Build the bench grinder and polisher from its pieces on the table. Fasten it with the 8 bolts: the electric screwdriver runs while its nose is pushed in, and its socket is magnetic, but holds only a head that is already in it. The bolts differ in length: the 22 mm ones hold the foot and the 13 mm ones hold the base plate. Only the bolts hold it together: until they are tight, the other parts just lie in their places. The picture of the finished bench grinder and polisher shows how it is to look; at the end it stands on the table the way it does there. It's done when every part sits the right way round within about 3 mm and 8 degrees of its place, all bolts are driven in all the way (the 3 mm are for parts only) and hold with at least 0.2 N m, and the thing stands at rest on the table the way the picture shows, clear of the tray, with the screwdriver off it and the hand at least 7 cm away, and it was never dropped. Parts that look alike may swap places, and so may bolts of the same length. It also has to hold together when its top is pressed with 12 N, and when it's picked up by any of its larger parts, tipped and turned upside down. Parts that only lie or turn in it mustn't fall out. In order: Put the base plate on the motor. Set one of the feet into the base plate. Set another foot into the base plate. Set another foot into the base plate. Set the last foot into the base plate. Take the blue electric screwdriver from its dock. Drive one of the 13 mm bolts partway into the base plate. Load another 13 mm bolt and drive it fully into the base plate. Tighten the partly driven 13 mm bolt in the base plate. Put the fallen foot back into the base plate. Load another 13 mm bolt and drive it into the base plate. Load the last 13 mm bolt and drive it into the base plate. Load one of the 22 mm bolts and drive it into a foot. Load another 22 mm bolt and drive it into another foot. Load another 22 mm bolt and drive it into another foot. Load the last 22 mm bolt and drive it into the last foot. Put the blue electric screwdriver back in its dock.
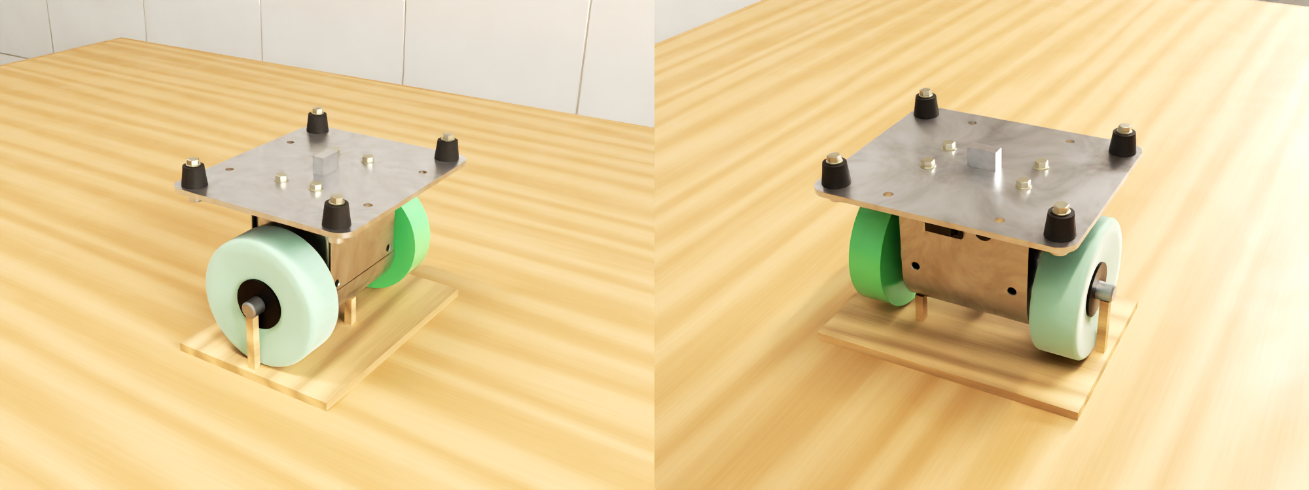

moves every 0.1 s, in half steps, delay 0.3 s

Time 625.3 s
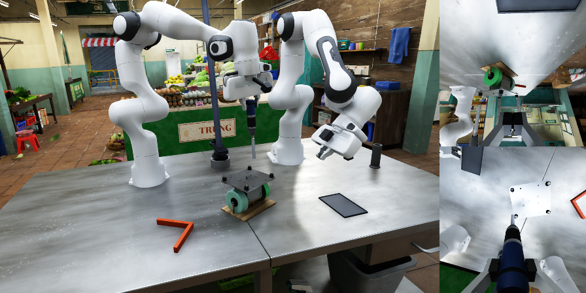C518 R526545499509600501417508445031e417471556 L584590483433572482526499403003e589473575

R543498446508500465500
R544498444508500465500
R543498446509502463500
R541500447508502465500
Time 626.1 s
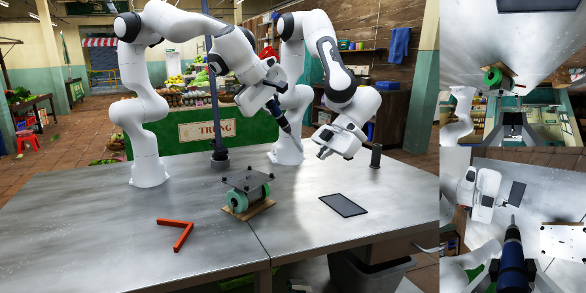C518 R544544477556582514433555450031e424472541 L584590483433572482526499403003e589473575

R508508502
R503502503 L502498501
hold
hold
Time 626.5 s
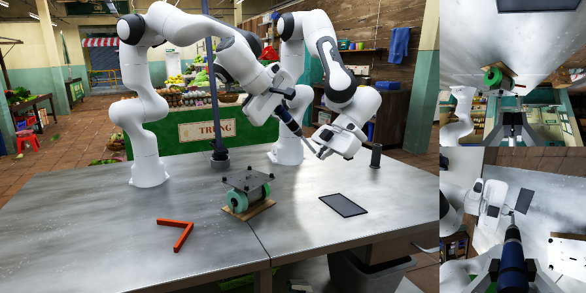C518 R549548474563576516438561451031e429474534 L584590483433572482526499403003e589473575

hold
R500498500501500498500
hold
hold
hold
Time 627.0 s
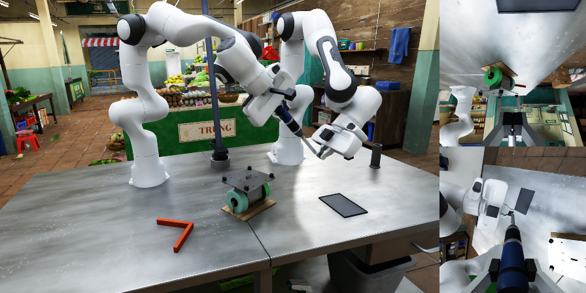C518 R550548474563576516438561451031e429474534 L584590483433572482526499403003e589473575

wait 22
L498496499
L498494499
L496494501
L496496501
L496496499
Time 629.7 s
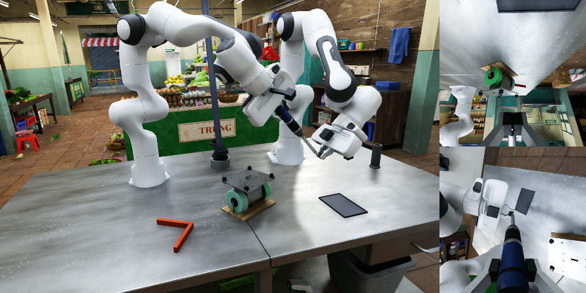C518 R550548474563576516438562451031e429474534 L584590483433572482526499403003e588473575

hold
L496496499
hold
L496496499
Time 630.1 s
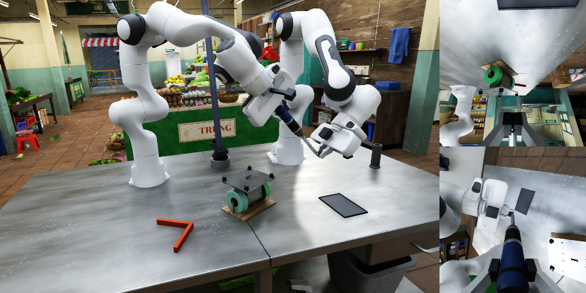C518 R550548474563576516438562451031e429474534 L583589483433572482526499403003e588472576

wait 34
L499500502
hold
hold
hold
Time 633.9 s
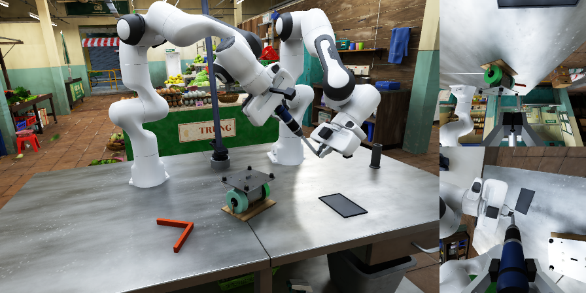C518 R549547474563576516438562451031e429474534 L582588483433572482526500403003e588472576

L498498499
hold
L499496498
hold
L498498499
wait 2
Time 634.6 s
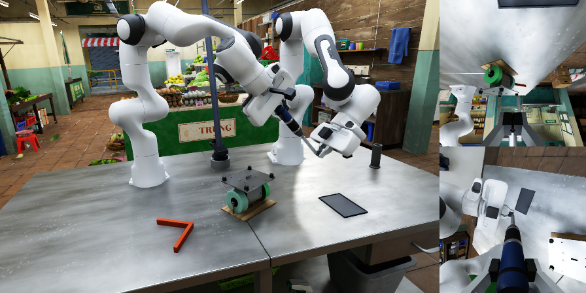C518 R549547474563576516438562451031e429474534 L582588483433572482526499403003e588472576

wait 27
L496496499
L496494499
L494492498
L494492498
L492492498
L492492498
